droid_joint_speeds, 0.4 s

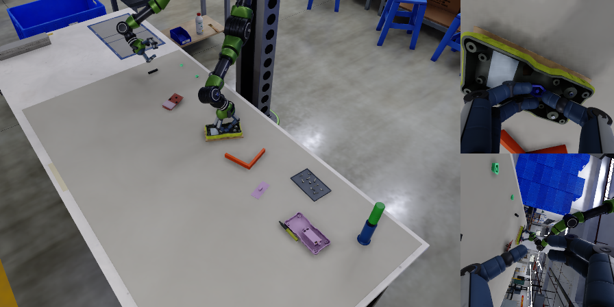R joints 15 26 35 47 -90 -152, 478 -134 877, -42 91 0, -32 -15 94, 28, tips 0 -23 130, 12 23 131, -12 22 130. L joints 30 30 40 -27 -100 -35, 472 517 779, 1 8 -100, -99 15 0, 8, tips 0 15 129, 12 -15 131, -12 -4 129. Torso joints 717. Base. Camera 1226 1579 1995, -41 -56 -73, -81 59 0

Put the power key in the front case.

[0.00, 0.00, 0.00, 0.00, 0.00, 0.00, 0.78, 0.000, 0.000, 0.000, 0.000, 0.000, 0.000, 0.000, 0.000, 0.000, 0.00, -0.01, -0.01, 0.00, 0.01, 0.00, 1.00, 0.000, 0.000, 0.000, 0.000, 0.000, 0.000, 0.000, 0.000, 0.000, 0.000, 0.000, 0.000, 0.000]
